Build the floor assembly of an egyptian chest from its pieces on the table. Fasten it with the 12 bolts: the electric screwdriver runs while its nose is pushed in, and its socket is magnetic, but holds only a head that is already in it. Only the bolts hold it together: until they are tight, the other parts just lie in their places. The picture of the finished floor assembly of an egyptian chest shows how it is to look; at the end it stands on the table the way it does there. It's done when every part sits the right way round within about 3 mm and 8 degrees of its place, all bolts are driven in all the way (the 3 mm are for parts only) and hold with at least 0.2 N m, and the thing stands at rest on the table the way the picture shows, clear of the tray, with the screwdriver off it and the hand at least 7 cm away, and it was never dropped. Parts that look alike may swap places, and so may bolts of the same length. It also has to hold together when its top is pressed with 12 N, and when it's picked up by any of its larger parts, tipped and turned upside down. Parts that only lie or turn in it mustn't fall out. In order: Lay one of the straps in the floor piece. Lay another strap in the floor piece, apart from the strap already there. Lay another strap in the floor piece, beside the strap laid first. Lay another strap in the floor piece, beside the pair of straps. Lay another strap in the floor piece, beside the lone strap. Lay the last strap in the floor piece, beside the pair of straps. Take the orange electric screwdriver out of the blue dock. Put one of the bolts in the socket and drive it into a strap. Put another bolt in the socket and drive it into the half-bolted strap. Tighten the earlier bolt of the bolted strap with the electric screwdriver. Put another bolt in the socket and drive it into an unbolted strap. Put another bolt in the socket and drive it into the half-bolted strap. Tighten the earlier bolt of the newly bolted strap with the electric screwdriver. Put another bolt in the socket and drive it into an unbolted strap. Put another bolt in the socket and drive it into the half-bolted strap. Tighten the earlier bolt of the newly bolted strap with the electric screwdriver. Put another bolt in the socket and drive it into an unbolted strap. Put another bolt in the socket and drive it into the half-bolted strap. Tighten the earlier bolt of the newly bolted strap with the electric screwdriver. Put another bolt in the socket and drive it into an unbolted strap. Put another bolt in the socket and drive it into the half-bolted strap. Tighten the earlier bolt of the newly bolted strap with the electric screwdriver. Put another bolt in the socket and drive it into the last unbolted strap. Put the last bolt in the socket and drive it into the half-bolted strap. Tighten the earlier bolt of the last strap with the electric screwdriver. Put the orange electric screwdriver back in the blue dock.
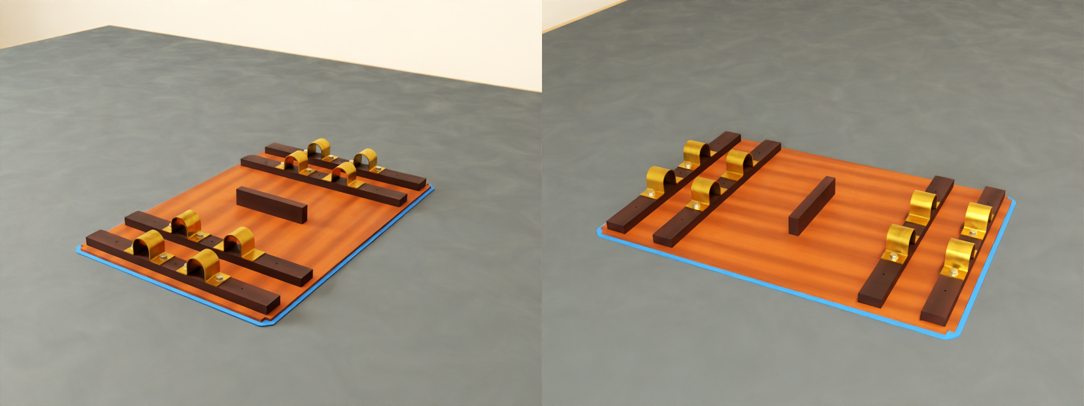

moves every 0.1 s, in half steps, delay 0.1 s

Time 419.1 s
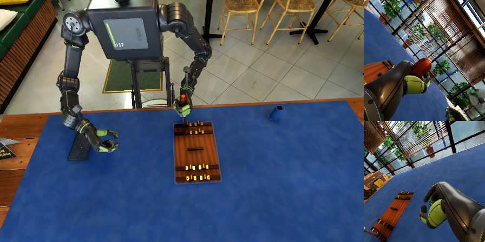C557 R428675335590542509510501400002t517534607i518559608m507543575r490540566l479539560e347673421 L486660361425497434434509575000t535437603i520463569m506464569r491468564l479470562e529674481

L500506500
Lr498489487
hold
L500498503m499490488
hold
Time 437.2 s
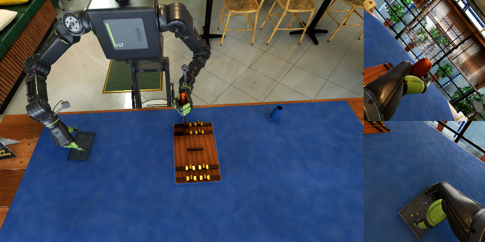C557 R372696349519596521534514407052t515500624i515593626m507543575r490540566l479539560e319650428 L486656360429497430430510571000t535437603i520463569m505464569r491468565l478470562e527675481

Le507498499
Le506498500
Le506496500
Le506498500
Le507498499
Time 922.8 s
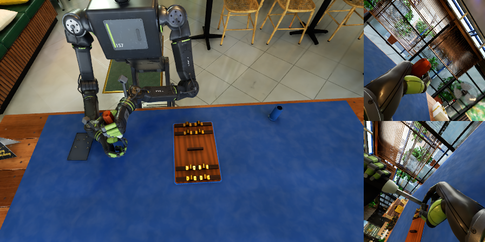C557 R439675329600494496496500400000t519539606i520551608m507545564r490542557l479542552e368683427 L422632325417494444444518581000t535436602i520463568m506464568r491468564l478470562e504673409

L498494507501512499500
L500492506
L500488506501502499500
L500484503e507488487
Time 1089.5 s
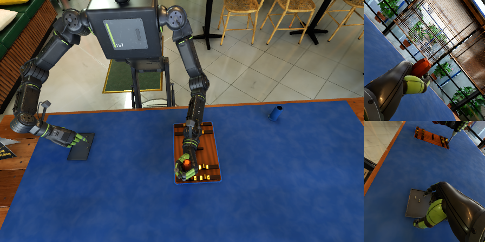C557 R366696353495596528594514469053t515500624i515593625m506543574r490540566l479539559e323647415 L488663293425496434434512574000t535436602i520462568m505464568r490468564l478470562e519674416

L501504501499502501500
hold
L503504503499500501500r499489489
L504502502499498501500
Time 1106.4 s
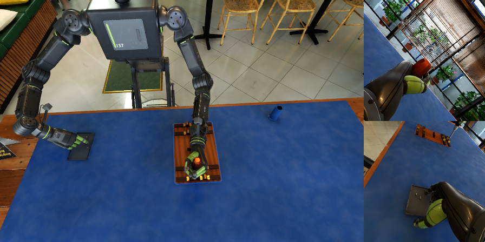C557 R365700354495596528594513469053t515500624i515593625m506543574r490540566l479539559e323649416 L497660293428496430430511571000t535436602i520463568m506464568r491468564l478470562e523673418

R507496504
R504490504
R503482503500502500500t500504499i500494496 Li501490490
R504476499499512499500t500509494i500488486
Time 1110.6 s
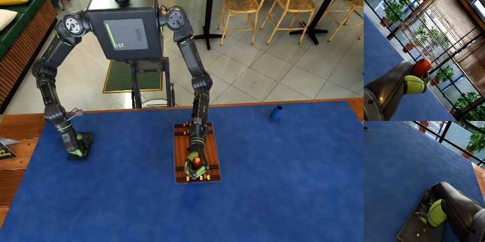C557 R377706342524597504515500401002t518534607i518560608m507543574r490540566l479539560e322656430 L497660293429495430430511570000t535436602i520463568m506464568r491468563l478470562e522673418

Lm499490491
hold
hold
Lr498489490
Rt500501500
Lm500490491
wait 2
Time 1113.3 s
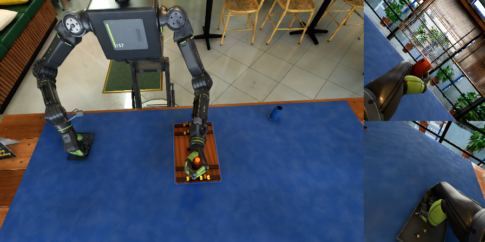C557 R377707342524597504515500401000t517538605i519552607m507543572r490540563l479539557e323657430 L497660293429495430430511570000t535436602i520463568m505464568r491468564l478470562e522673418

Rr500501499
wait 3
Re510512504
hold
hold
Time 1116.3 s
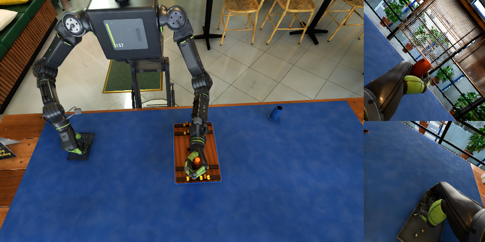C557 R377703342524597504515500401000t518539606i519552608m507543566r490541559l478541554e323657430 L497660293429495430430511570000t535436602i520462568m505464568r491468564l478470562e522673418

hold
Rm500501499r500501499
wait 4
Li501491489
hold
hold
hold
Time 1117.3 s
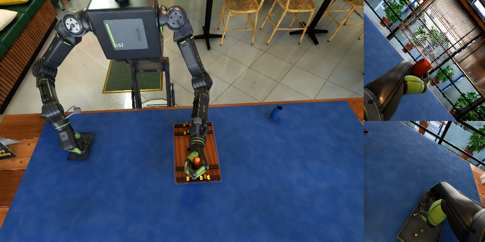C557 R377702342524597504515500401000t518539606i519551608m507545564r490543557l478542552e323656430 L497660293429495430430511570000t535436602i520463568m506464568r491468564l478470562e522673418

hold
Lr498489489
Lm500490490
hold
R508492500500500494500 L501492501
R517488498502500487500 L501486501
R533480494502502476500 L496474504i501490490
R551472490505506465500 L490462507
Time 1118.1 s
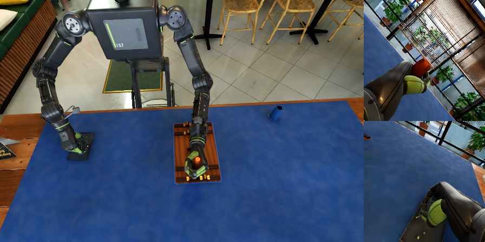C557 R382700341533594505515500401000t518539606i519551608m507545564r490543557l478542552e324657429 L497657293429495430430511570000t535436602i520463568m506464568r490468564l478470561e524672418

R567466489505508453500t500504498 L479446509500502500500
R577462485506508445500 L470434515e533476491
R584462484506508439500 L456426523501502501500r499489489
R587462481504510438500 L444422528501502501500e523476486
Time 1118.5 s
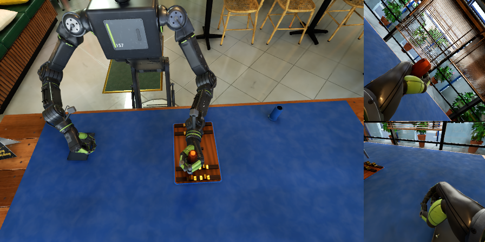C557 R399692337567574506509500400000t518539606i519551608m507545564r490543557l478542552e331664427 L490645296428494430430511571000t535436602i520463568m506464568r491468564l478470561e529668417

R587464484504510438500 L437424530501502504500e512480480
R590466484503510436500 L434422529l500489485
R591468482502510438500 L434426529500502503500e495484472
R594466483499510438500 L431428532500502503500
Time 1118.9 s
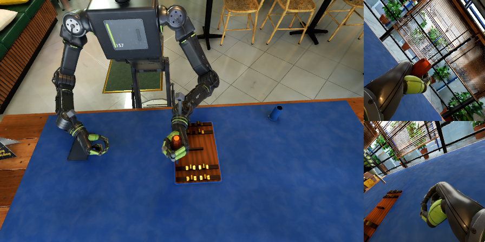C557 R417684333591541502502500400000t518539606i519551608m507545564r490543557l478542552e341672427 L478631301428492431430508571000t535436602i520463568m506464568r491468564l478470562e530666414

R584470484499508443500 L428434532500502503500e475490468
R572474486500508450500 L424436533501504504500
R554480490498506463500 L423442535501504504500m499490491e458494468
R538486497499504476500 L420446538498502504500e450498468
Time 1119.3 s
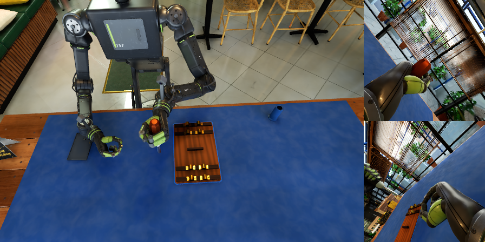C557 R435676330600502497497500400000t518539606i519551608m507545564r490543557l478542552e361682427 L463617308427490432432505573000t535436602i520463568m506464568r491468564l479470562e525664407

R520492500500502486500 L417452538498502504500
R508496500500502494500e507502499 L413460539500502506500e434502471
L420466535501502504500
R500496503 L431476529500502503500
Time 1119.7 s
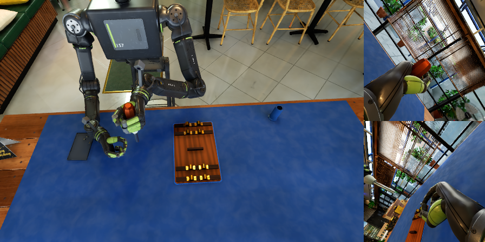C557 R438675329600493495495500400000t518539606i519551608m507545564r490543557l478542552e369684428 L445608316427486433432503574000t535436602i520463568m505464568r491468564l479470562e512664401

L450484523500502503500
L468490516e475498494
L484492510
L494494506m500490490l500490485
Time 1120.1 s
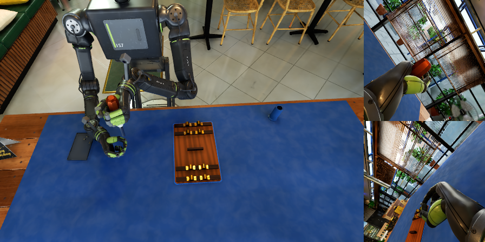C557 R438675329600493495495500400000t518539606i519551608m507545564r490543557l478542552e369684428 L435605320427485434433502574000t535436602i520463568m505464568r491468564l479470562e501665398

hold
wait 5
Lr499488490
Ri501496497 Ll499490485
hold
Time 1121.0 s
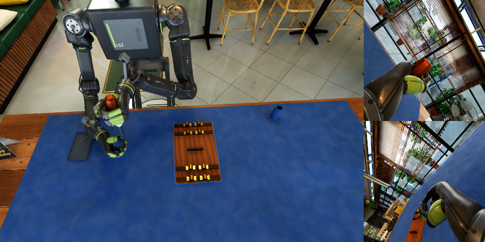C557 R438675329600493495495500400000t518539606i519551608m507545564r490543557l478542552e369684428 L434605320426485434433502574000t535436602i520463568m505464568r491468564l478470562e501665398

hold
Lm500490491
Rt501504498
hold
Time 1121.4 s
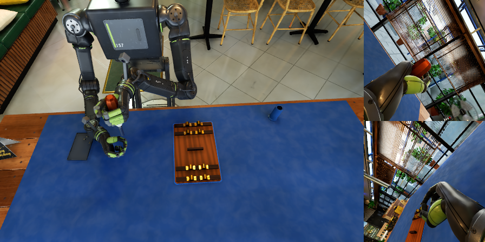C557 R438675329600493495495500400000t518539606i520551608m507545564r490543557l478542552e369684428 L434605320426485434433502574000t535436602i520463568m505464568r491468564l478470562e501665398

hold
hold
Lr499489489
hold
hold
Ll500490485
hold
hold
hold
Lm500490490
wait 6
L500504503500498500500
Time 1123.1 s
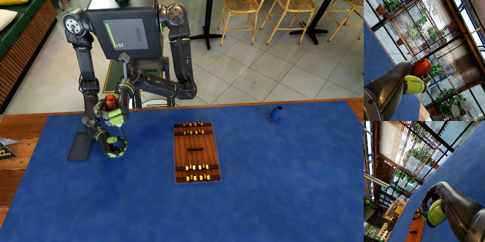C557 R438675329600493495495500400000t518539606i520551608m507545564r490543557l478542552e369684428 L434605320426485434433502574000t535436602i520463568m506464568r491468564l478470561e501665398

L501514504501496501500
L501532504501492501500
L503552503500486503500e482532534
L503562503500482503500
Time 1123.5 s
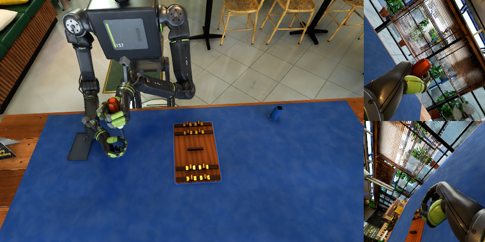C557 R438675329600493495495500400000t518539606i520551608m507545564r490543557l478542552e369684428 L435611320430484431430501571000t535436602i520463568m506464568r491468564l478470561e499668401

L500560503500484503500e479532536
L497550503501490501500
L497538503501496501500
L499526501
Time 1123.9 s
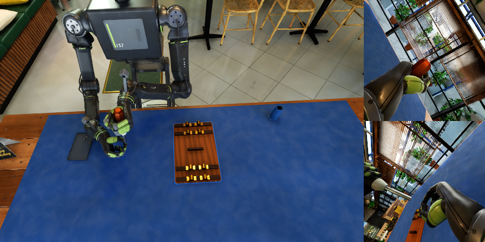C557 R438675329600493495495500400000t518539606i520551608m507545564r490543557l478542552e369684428 L435623320437482424423499564000t535436602i520463568m506464568r491468564l478470562e495674409

L499514501
L499506501
L499502501
hold
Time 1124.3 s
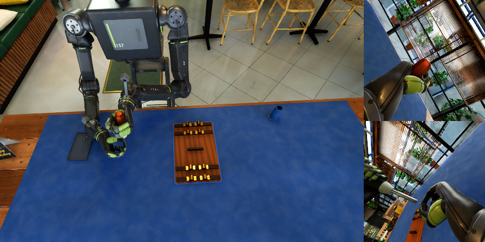C557 R438675329600493495495500400000t518539606i520551608m507545564r490543557l478542552e369684428 L434627319437482424423499564000t535436602i520463568m506464568r491468564l478470561e495676412

hold
hold
hold
Lr498489489
hold
hold
Lm500490491
hold
hold
hold
Li501491489
hold
hold
Lr499488490
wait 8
Li501490490r499489489
Lm499490490
hold
hold
hold
hold
L500498503
L498500504
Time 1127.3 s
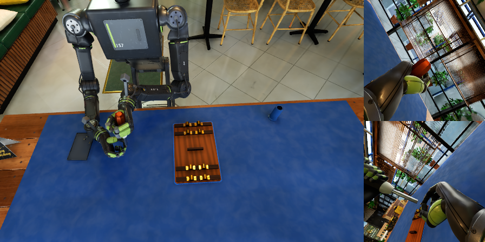C557 R438675329600493495495500400000t518539606i520551608m507545564r490543557l478542552e369684428 L434627319437482424423499564000t535436602i520463568m505464568r491468564l478470561e495676412

L497500506499500499500
L497500506m500490491
L497502506499502499500
L497502506e507498499
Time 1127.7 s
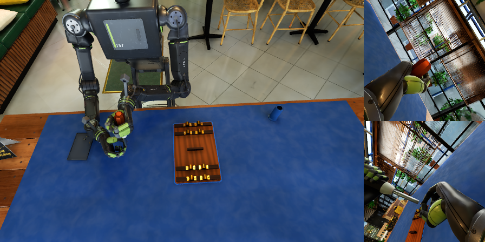C557 R438675329600493495495500400000t518539606i520551608m507545564r490543557l478542552e369684428 L434628320437481425423500564000t535436602i520463568m505464568r491468564l478470561e494677412

hold
L501498501
L501500501
hold
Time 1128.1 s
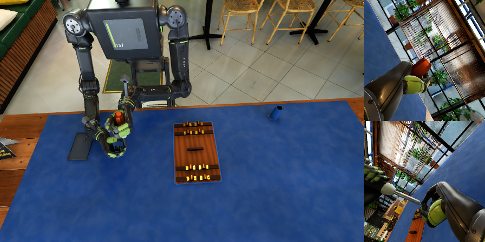C557 R438675329600493495495500400000t518539606i520551608m507545564r490543557l478542552e369684428 L433629320436481425424500565000t535436602i520463568m505464568r491468564l478470562e495677413

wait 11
Lm500490490
hold
hold
L500498503
L500500503
hold
L500498500500502500500
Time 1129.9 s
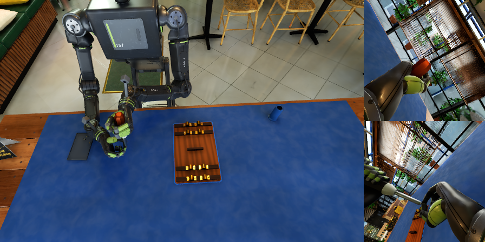C557 R438675329600493495495500400000t518539606i520551608m507545564r490543557l478542552e369684428 L433629320437481425424500565000t535436602i520463568m505464568r491468564l478470561e495677413

L500498500499506499500
L500498503499506499500
Rt501504498 L501496504500506500500
L500496506500506500500
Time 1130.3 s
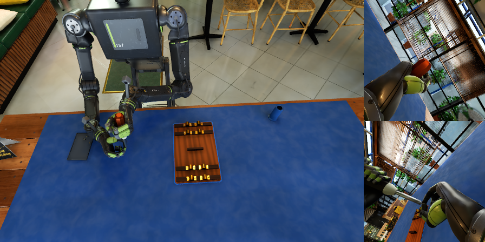C557 R438675329600493495495500400000t518539606i520551608m507545564r490543557l478542552e369684428 L433629320434481427426501567000t535436602i520463568m505464568r491468564l478470561e497677413

L500496506
hold
L500498503501498499500
Rt501504498 L500496500501494499500m500490491
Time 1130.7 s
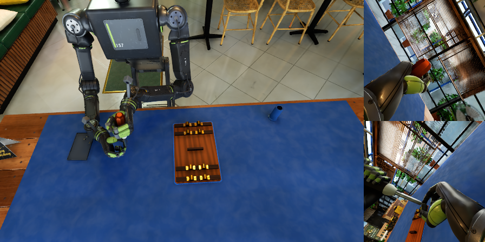C557 R438675329600493495495500400000t518539606i520551608m507545564r490543557l478542552e369684428 L433629321433480429427501569000t535436602i520463568m505464568r491468564l478470561e498677413

L500496500501492499500
L500496500503492500500
L503498497503494500500
L504498499501494499500
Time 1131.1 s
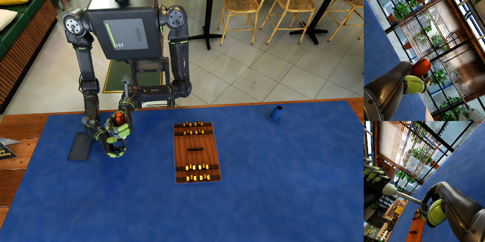C557 R438675329600493495495500400000t518539606i520551608m507545564r490543557l478542552e369684428 L433629320436481426424500565000t535436602i520463568m506464568r491468564l478470562e495677413

L504498499501492499500
L504498499503492500500
L504496502501494501500
hold
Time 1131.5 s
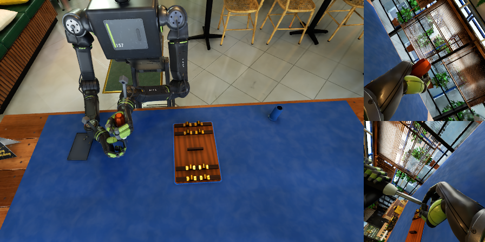C557 R438675329600493495495500400000t519539606i520551608m507545564r490543557l478542552e369684428 L434630319440482422421499561000t535436602i520463568m506464568r491468564l478470562e492677413

L501496504
L498498504500504497500
L497498506500506497500e514496495
L497496506500506500500
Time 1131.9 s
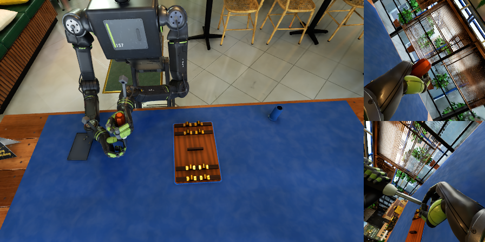C557 R438675329600493495495500400000t519539606i520551608m507545564r490543557l478542552e369684428 L434630320440481422421500561000t535436602i520463568m506464568r491468564l478470562e493677414

L498496504500508500500
L498496504499510499500
L497496506499514499500
L497496506499514499500
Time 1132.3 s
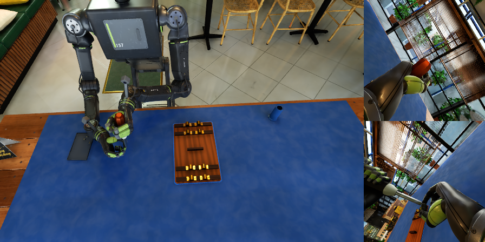C557 R438675329600493495495500400000t519539606i520551608m507545564r490543557l478542552e369684428 L433630321435481427425501567000t535436602i520463568m506464568r491468564l478470561e497677413

Li502491489
L503498503500498500500
L504498499503486500500
L506498497506480500500r498488490e468502498
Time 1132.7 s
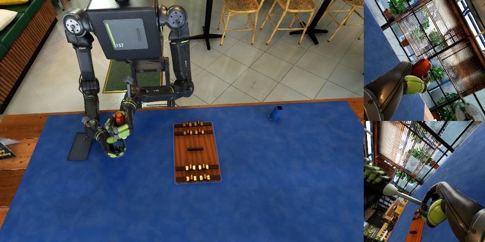C557 R438675329600493495495500400000t518539606i520551608m507545564r490543557l478542552e369684428 L433630321432480430428501569000t535436602i520463568m506464568r491468564l478470561e498677413

L504498496506478500500
L503498497503484500500i501490490
L501498501500496500500
R501496501 L498498504500508500500
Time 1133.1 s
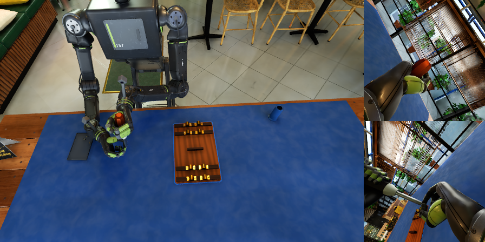C557 R438675329600493495495500400000t518539606i520551608m507545564r490543557l478542552e369684428 L434630319442482420419499559000t535436602i520463568m506464568r491468564l478470561e491677413

L498496504499512499500m500490490
L500492506499510499500
L501490504500506500500
L503488503
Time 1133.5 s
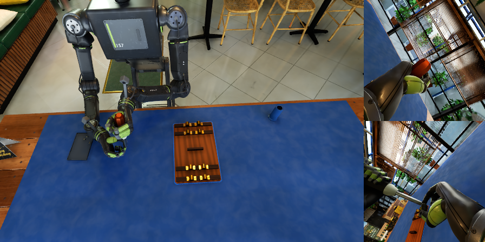C557 R439675329600493495495500400000t519539606i520551608m507545564r490543557l478542552e369684428 L433629320437481425423500564000t535436602i520463568m506464568r491468564l478470562e494677413

L503484503
L503482503r499489489e506492489
Rt499504498 L503486503
L501490501i501490490
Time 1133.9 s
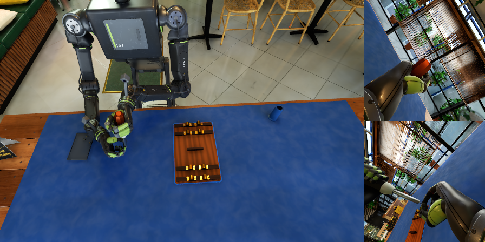C557 R438675329600493495495500400000t519540606i520550607m507545564r490543557l478542552e369684428 L434627320437481425424500565000t535436602i520463568m506464568r491468564l478470561e495676412

hold
hold
hold
Lm499490491
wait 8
Lm500490490
hold
Li500490490
hold
hold
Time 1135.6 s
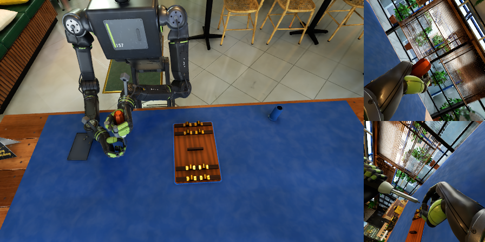C557 R438675329600493495495500400000t518540606i520550607m507545564r490543557l478542552e369684428 L434626320437481425424500565000t535436602i519463568m505464568r491468564l478470561e495676412

hold
hold
Li501490489
hold
hold
hold
hold
Li502490490
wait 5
Lr499488490
hold
hold
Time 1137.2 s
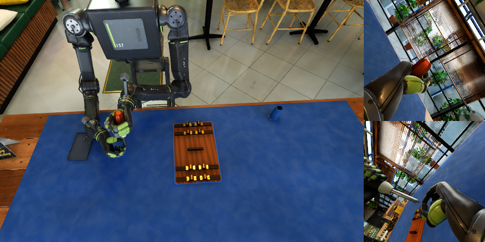C557 R438675329600493495495500400000t518540606i520550607m507545564r490543557l478542552e369684428 L434626320437481425424500565000t535436602i520463568m505464568r491468564l478470562e495676412

hold
Lm500490491
hold
hold
hold
hold
Li501491489r499489489
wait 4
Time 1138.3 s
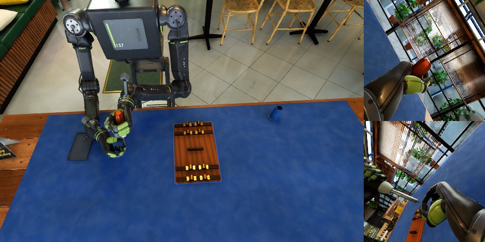C557 R438675329600493495495500400000t518540606i520550607m507545564r490543557l478542552e369684428 L434626320437481425424500565000t535436602i520463568m506464568r491468564l478470561e495676412

hold
hold
hold
hold
Li500490490m500490490
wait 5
Li501490490
hold
hold
hold
hold
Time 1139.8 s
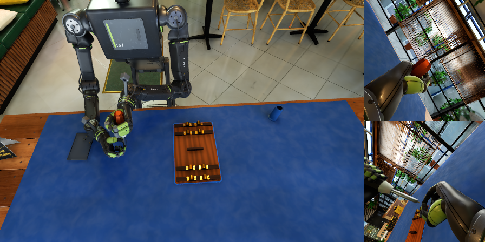C557 R438675329600493495495500400000t518540606i520550607m507545564r490543557l478542552e369684428 L434626320437481425424500565000t535436602i520463568m506464568r491468564l478470561e495676412

Li502490490
Lr498489489
hold
hold
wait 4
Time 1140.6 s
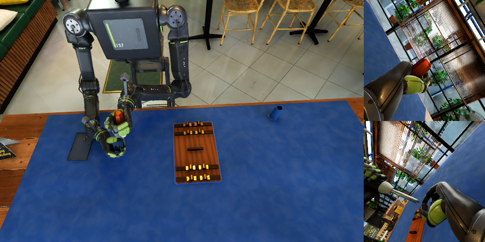C557 R438675329600493495495500400000t518540606i520550607m507545564r490543557l478542552e369684428 L434626320437481425424500565000t535436602i520463568m506464568r491468564l478470561e495676412

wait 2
L503496503
R497498503t500502499i500499499m500500502r500500502l501499501 L506492500r499488490
R491498503t499499500i499504501m500499506r500500504l501498505 L514488495i501490489
R484500504499498501500t500495500i499509501m499499509r500498507l501497505 L533486482500502497500m499490491
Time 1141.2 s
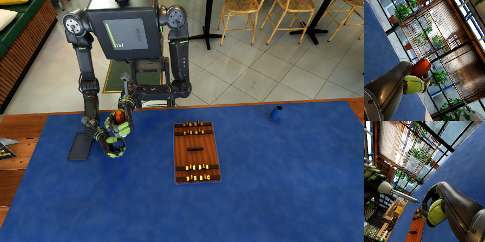C557 R437675329600493495495500400000t518540606i520551607m507544566r490542559l479541553e369684428 L435625319437481425424500565000t535436602i520463568m506464568r491468564l478470562e496676411

R480500502498496504500t500495501i499508501m500498505r500498506l500499505 L555490470e547486486
R480498500498490510500m500499503r500499504l500500504 L575496457502502496500
R482494498497484517500m500500502r500500502l500500502 L588498450
R484494498495478521500r500500502l500500501 L593500450502502496500r499489489e555486500
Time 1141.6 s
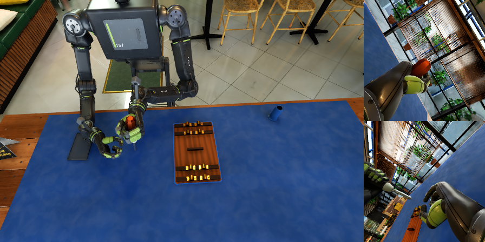C557 R433675329600500502502499400000t518535607i519559608m507543573r490541565l479539559e363681425 L450625310435482426425501566000t535436602i520463568m505464568r491468564l478470562e507672409

R487494498495476524500 L595504454502502496500
R489492497494474525500m500501501 L596506461502502496500e568476502
R490492498495474527500 L598506467503502494500
R490492498495474527500 L600508477502504493500e560482514
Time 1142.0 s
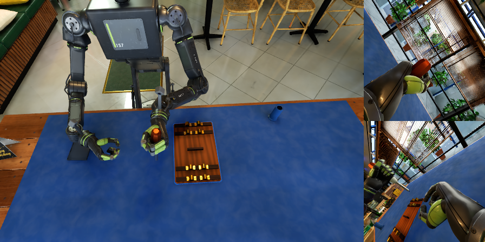C557 R431675329597517518519497402001t518535607i519559608m506543574r490540566l479539559e358676417 L467626302433484427426503567000t535436602i520463568m505464568r491468564l478470561e517670409

R489492497494474525500 L599510488500504494500m500490490e560484523
R490492498494476525500 L596516505502504493500
R490492498495478524500 L594518521502504493500
R494494500497484517500 L584524542503504494500
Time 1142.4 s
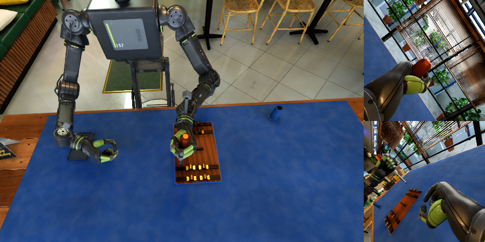C557 R428675329587535534537499407001t518535607i519559608m506544574r490540566l479539559e354668407 L489630300431487429428506569000t535436602i520463568m505464568r491468564l478470561e531666415

R496496501497488511500 L574524557502504493500
R496496501 L558524569502504493500
R497496500500498503500 L545526582502504493500
R499498501 L530526593m500490491
